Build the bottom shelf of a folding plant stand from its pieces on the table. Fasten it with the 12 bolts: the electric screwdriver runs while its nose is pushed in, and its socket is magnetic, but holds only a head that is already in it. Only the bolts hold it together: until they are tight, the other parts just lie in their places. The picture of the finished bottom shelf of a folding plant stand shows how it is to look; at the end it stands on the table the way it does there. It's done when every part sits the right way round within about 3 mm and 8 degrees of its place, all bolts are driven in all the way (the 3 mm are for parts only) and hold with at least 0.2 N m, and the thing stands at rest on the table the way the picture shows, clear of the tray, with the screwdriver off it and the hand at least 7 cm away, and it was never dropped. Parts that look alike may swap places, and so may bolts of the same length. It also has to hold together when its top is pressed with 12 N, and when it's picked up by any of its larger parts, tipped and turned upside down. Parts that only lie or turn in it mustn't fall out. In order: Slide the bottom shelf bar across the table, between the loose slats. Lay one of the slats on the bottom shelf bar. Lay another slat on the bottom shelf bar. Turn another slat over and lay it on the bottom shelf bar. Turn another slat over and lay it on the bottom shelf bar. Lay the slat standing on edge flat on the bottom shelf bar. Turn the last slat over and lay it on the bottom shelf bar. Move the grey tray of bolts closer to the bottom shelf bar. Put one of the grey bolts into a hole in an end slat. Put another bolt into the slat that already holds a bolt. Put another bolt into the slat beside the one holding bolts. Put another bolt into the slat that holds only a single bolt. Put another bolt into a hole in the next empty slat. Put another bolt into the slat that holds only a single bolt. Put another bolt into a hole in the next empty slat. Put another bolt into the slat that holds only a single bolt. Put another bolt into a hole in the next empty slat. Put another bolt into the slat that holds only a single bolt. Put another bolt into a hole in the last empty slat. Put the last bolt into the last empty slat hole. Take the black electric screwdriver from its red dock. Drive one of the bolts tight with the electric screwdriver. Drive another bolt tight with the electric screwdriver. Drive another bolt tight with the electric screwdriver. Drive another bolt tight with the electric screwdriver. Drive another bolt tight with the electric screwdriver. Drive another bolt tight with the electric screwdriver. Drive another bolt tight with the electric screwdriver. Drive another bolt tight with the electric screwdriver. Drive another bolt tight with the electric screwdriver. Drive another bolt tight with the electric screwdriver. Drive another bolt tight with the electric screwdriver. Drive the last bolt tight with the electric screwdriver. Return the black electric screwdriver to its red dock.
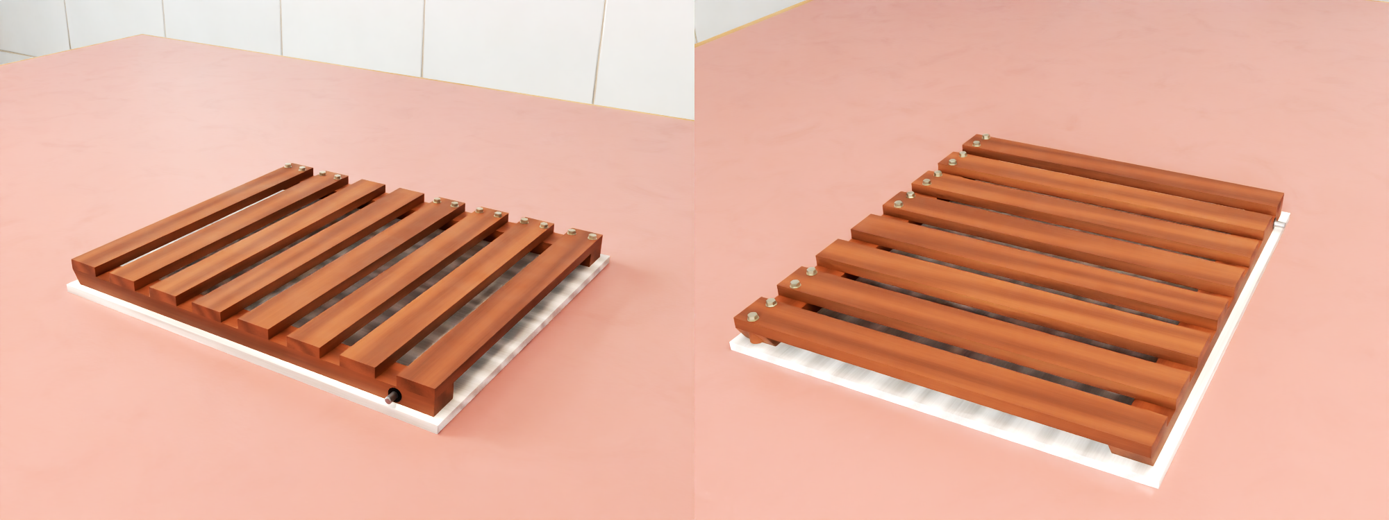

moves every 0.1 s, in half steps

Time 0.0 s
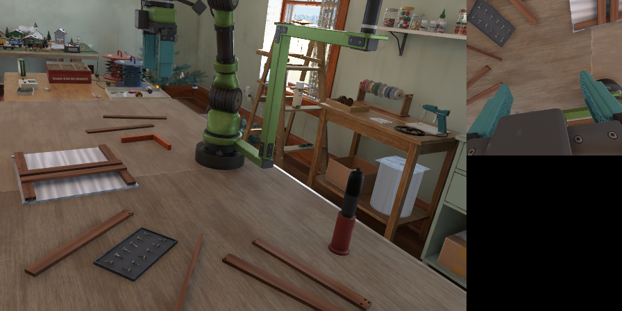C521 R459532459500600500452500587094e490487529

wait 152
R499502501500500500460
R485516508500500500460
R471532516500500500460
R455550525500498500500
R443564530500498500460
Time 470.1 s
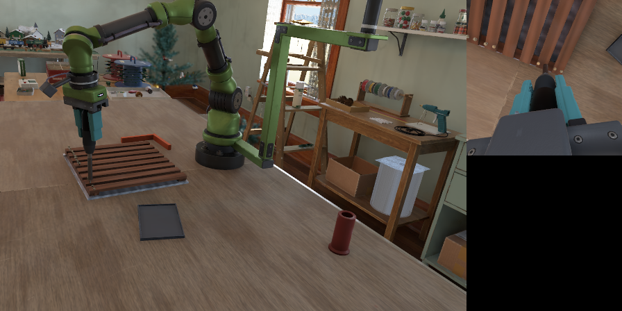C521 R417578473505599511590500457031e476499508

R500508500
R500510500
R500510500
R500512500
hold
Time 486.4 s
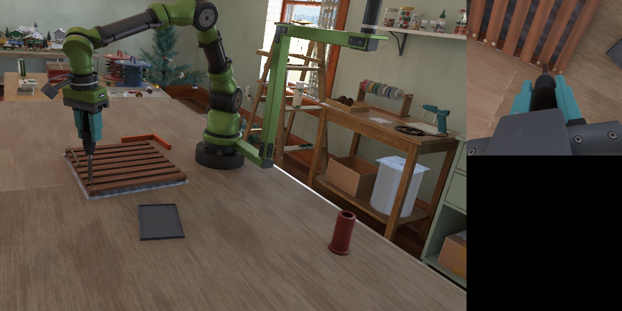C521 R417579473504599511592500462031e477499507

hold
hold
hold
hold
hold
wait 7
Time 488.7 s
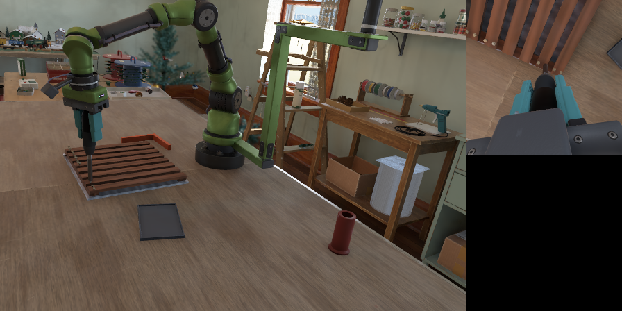C521 R417579473504599511592500462031e477499507

hold
hold
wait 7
R500502500
R500506500
R500508500
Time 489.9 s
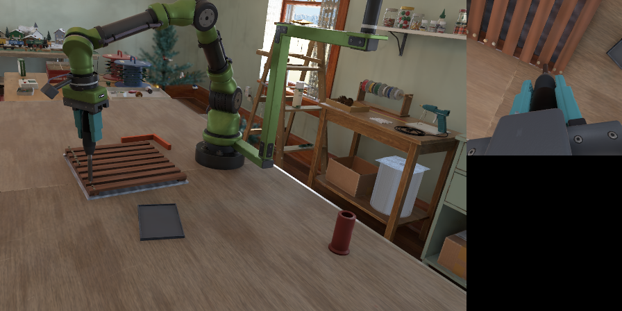C521 R417579473504599511592500462031e477499507

R500510500
R500512500
R501512501
R501510501500502500500
hold
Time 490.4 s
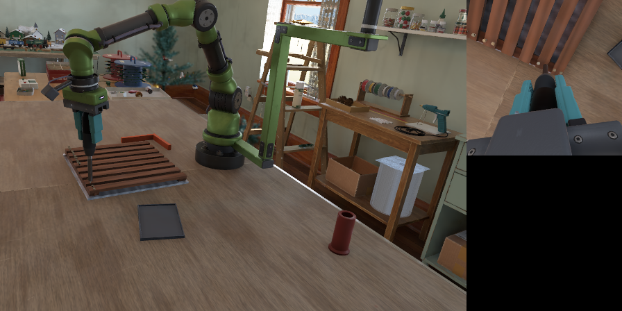C521 R417580473504599511593500462031e477499507

hold
hold
hold
hold
hold
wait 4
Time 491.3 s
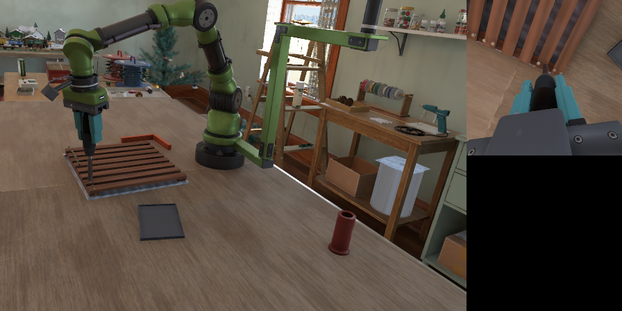C521 R417580473504599511592500462031e477499507

hold
hold
hold
hold
hold
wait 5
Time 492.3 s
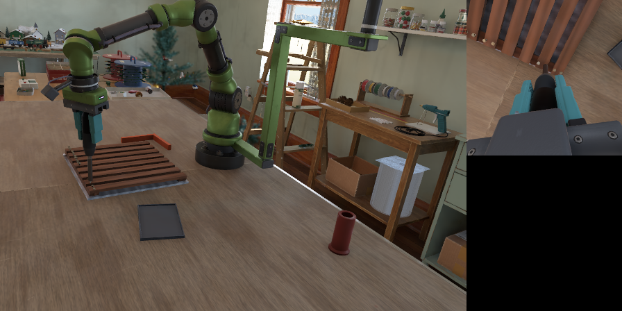C521 R417580473504599511592500462031e477499507

hold
hold
hold
hold
hold
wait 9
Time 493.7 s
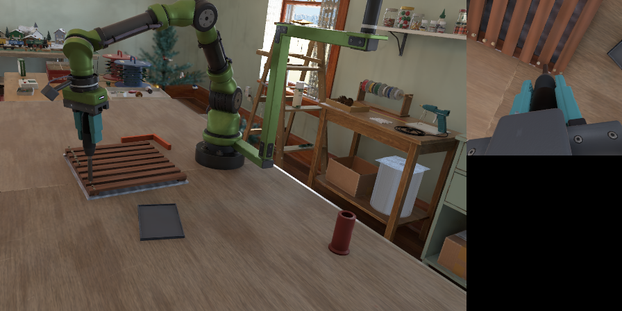C521 R417580473504599511592500462031e477499507

hold
hold
hold
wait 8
R500508500
R500504500500496500500
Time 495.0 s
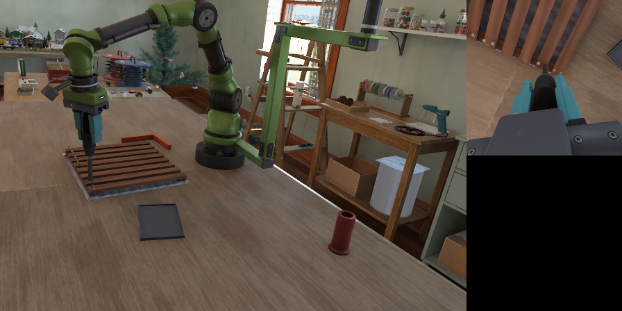C521 R417580473504599511592500462031e477499507

R500500500500492500500
R501498501500492500500
R501498501500494500500
R500498500
R500496500
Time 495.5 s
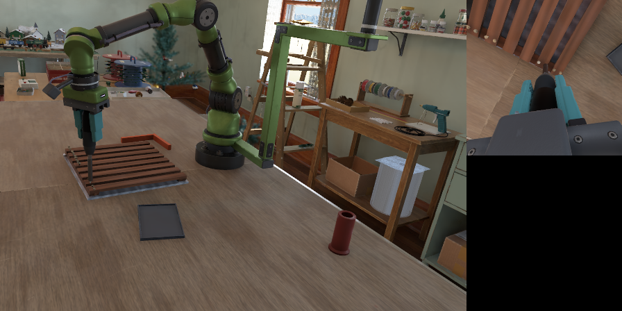C521 R417579473503599511594500467031e477499508

R500494500
hold
hold
R500496500
hold
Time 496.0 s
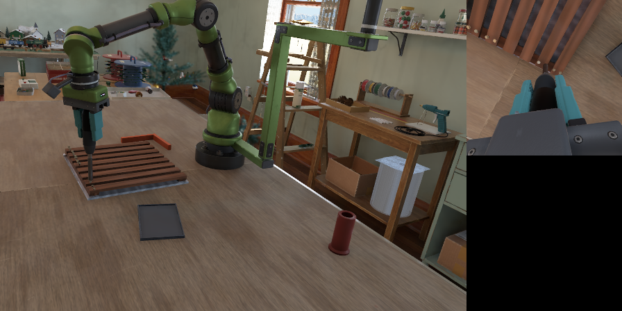C521 R417578473504599511594500467031e477499508

hold
R500498500
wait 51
R500496500
R500494500
R500492500
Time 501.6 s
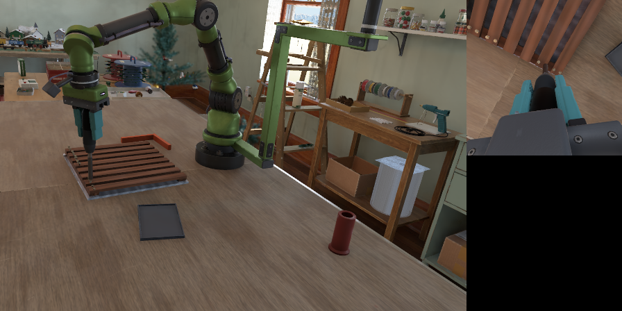C521 R417578473504599511594500467031e477499508

R500494500
hold
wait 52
R502498496
R506498492
R508498488
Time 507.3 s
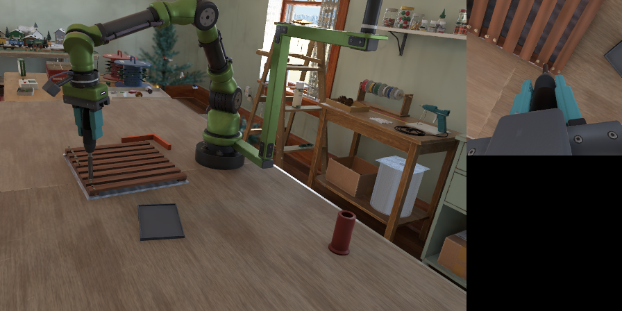C521 R418577472504599511594500467031e477499508

R508498488
R506498492
hold
hold
hold
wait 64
